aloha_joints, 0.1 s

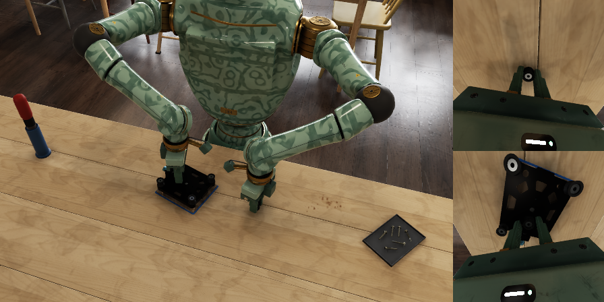R joints 115 15 -121 101 -102 71 -44, 473 -53 54, -1 0 -100, 97 26 -1, 30. L joints 105 38 -117 106 -117 77 -58, 482 183 16, 0 1 -100, -97 26 0, 21. Torso joints 232. Base. Camera 1168 294 917, -68 -20 -71, -30 95 2
[1.836, 0.667, -2.040, 1.856, -2.046, 1.342, -1.008, 0.19, 2.010, 0.255, -2.118, 1.758, -1.777, 1.244, -0.770, 0.27, 0.232, 0.000, 0.000, 0.000]

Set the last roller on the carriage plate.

[1.848, 0.673, -2.038, 1.864, -2.040, 1.352, -1.014, 0.14, 2.021, 0.258, -2.113, 1.762, -1.769, 1.253, -0.776, 0.27, 0.232, 0.000, 0.000, 0.000]
